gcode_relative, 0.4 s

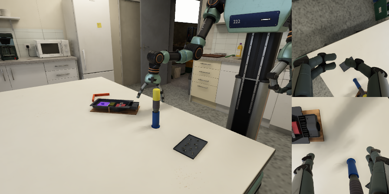R 557 -302 887, 7 -7 -100, -68 73 -9, 126, tips 0 -76 146, 12 73 146, -12 74 147. L 542 273 1064, 25 1 -97, 89 -41 22, 18, tips 0 18 129, 12 -17 130, -12 -17 130. Base. Camera 1139 370 1221, -59 -73 -35, -78 63 0

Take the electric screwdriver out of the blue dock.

T1 G91 G1 X-7.8 Y8.2 Z3.7 A0.9 B1.2 C0.5 S111.1
T1 M100 (thumb) 0.0 11.8 0.4
T1 M100 (index) 0.0 -12.3 0.1
T1 M100 (middle) 0.0 -11.8 0.2
